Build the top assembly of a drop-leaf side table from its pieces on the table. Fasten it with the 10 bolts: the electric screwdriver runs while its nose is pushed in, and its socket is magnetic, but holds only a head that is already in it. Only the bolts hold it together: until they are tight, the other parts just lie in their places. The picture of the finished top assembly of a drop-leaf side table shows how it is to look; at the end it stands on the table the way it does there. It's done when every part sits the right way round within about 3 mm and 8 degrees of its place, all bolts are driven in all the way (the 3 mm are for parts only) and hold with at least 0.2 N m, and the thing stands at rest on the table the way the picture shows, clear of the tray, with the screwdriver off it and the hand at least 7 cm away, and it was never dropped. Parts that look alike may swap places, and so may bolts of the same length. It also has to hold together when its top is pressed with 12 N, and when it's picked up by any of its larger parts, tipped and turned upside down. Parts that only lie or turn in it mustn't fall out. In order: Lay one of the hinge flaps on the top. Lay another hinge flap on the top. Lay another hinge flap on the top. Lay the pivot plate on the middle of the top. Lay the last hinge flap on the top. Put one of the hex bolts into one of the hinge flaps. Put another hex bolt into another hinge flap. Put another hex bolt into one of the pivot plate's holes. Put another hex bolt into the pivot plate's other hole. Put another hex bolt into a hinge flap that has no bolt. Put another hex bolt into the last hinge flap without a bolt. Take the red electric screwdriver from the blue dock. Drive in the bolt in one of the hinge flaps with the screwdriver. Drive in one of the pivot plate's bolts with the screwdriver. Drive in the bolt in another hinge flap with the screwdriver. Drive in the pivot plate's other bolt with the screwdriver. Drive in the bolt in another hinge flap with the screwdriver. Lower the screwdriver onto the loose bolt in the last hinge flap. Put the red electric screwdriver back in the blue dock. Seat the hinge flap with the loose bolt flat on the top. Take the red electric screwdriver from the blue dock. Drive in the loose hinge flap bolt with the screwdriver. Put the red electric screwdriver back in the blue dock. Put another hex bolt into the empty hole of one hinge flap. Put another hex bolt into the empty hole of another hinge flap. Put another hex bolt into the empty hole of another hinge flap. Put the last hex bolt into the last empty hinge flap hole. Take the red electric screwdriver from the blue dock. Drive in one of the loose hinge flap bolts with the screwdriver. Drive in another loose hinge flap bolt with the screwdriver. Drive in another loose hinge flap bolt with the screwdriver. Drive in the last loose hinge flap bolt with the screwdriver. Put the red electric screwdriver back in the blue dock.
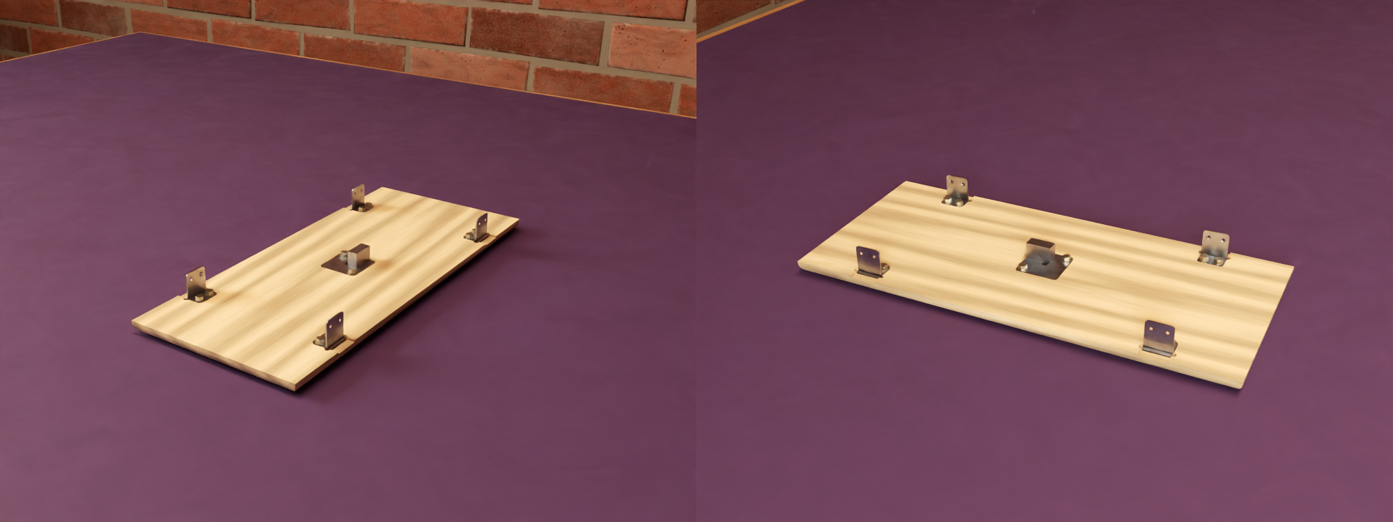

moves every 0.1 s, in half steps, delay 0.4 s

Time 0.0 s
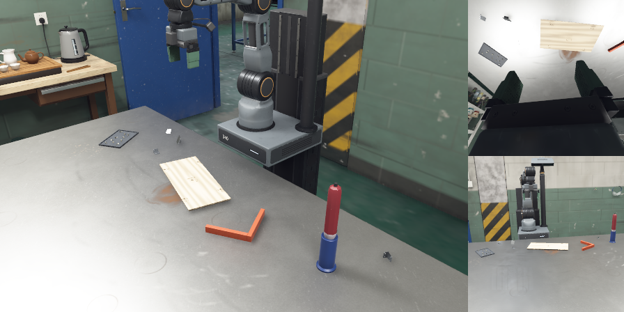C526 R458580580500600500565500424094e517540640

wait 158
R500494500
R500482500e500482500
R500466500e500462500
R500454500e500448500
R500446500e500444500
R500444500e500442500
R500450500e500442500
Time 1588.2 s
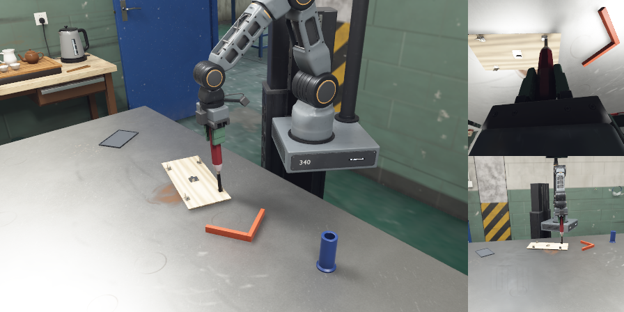C526 R483624529509600499556494417029e539526562

R459510504498500477500
R465510504500500479500
R470510501500500482500
R477510502500500487500
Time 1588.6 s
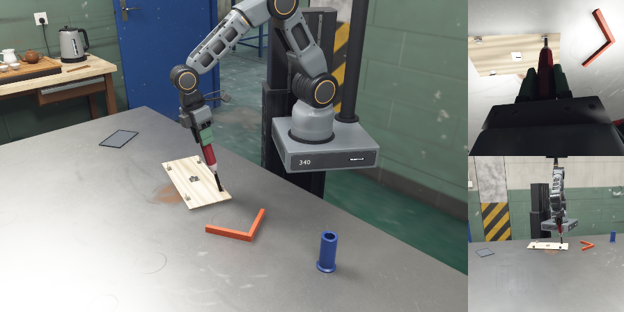C526 R474626530529596498553482417029e526532559

R486506501499500492500
R493504502500500494500
R497500500
hold
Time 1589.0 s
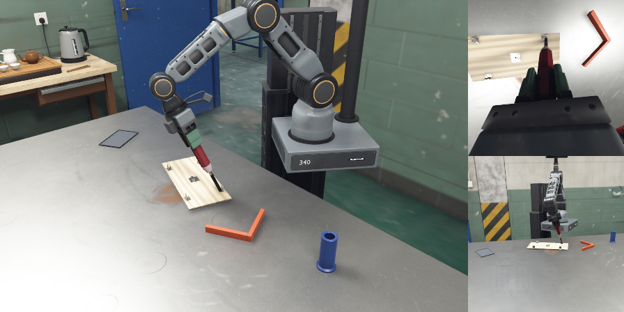C526 R468628530543590497550474417029e515540557

R500494500
R500492500
R501494498
hold
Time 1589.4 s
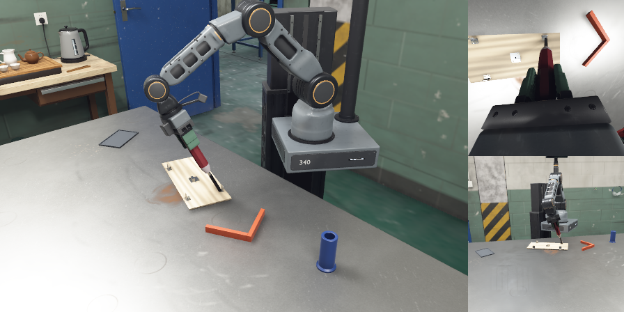C526 R467629530545589497549472417029e513542557

hold
hold
hold
hold
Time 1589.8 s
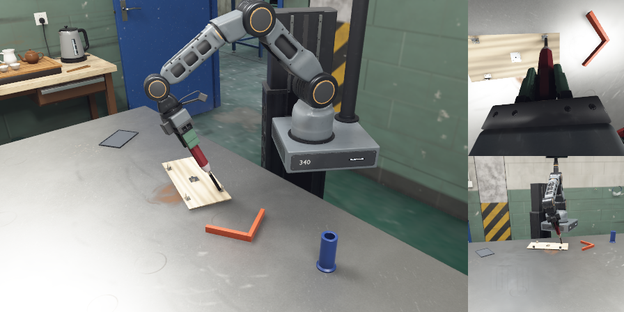C526 R467628530545589497549473417029e514541557

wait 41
R500494500
R500486500
R499474502
R496466499500502506500
R488464487503508524500
R480466475506514545500
R474470472507516553500
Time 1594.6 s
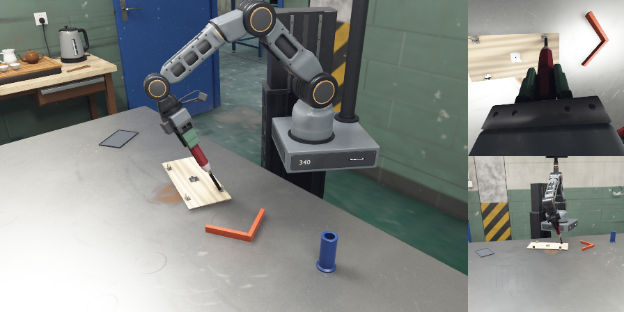C526 R467626530545589497549473417029e515540557

R476478476505512546500
R483484483504508532500
R491488489503504518500
R494492495501502508500
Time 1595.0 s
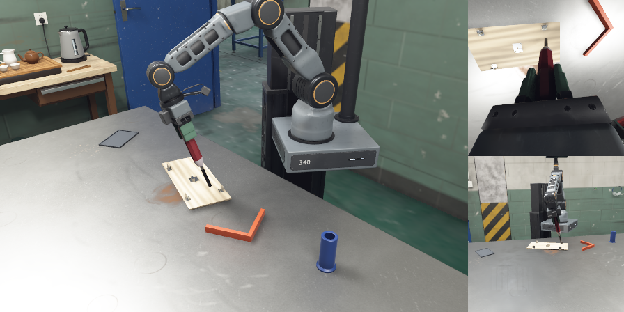C526 R463619527522597498548487413029e524534558

hold
hold
hold
hold
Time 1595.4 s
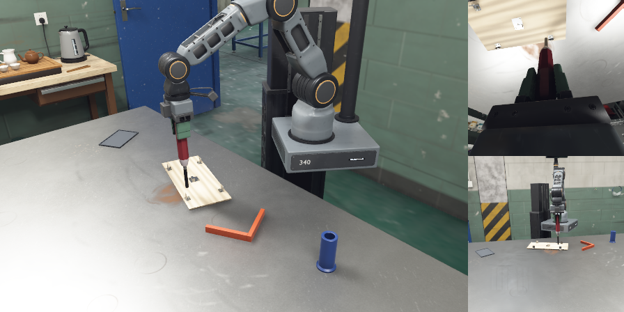C526 R460616523501600500545499411029e529531558

hold
R502498501502500501500
hold
R501498498
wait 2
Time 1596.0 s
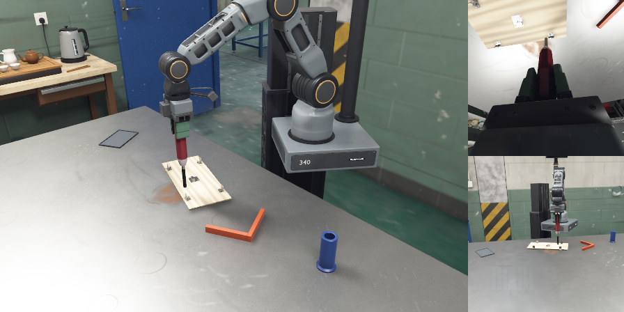C526 R460616523500600500545499411029e529531558

hold
hold
hold
hold
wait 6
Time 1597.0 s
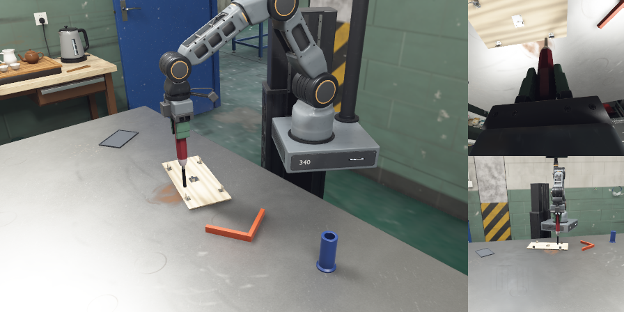C526 R460616523500600500545500411029e529531558

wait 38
R501500498
R504504495
R511510491
R513516488
R509516489
R504516495
R500512500
R500506500
